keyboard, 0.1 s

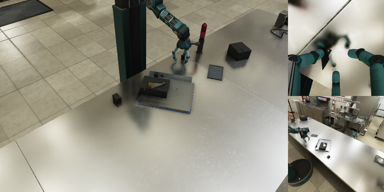R 259 909 1314, -5 99 -9, -51 -10 -85, 60, tips 0 -38 153, 33 19 153, -33 19 153. Base. Camera 932, 0 69 72, 100 0 0

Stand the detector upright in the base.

> d1 w1
